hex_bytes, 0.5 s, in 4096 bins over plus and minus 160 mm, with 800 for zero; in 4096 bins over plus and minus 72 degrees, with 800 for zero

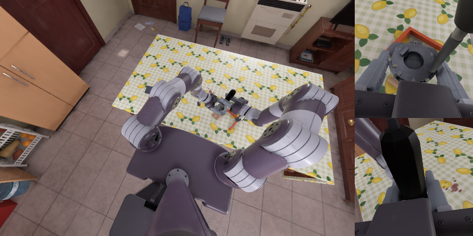R 290 630 387, -63 25 74, 76 2 64, 38. L 314 780 393, 82 50 -28, -33 0 -94, 80. Base. Camera 898, 0 93 37, 100 0 0

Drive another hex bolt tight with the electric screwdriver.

797809816800800800B268008047FD8008008003C5800800800
